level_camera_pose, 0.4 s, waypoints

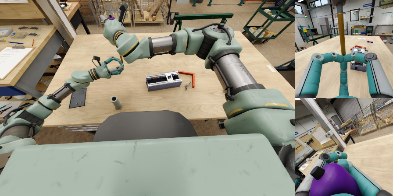R -183 221 510, -54 3 84, 39 90 21, 10, tips 0 1 137, -14 -8 57, 19 -13 85. L -137 399 447, 89 -2 45, 40 -45 -80, 0, tips 0 8 131, 6 -5 131, -7 -4 131. Base. Camera 590, 0 87 49, 100 0 0
R454555377446503584539590521010t500500500i500500500m500500500 L466600362589498545540455420000t500500500i500500500m500500500 B500500500

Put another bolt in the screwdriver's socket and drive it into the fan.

R454556378445504584539589522000t500502499i527521463m460513437 L466599362589498545539455420000t500496498i495505497m507504496
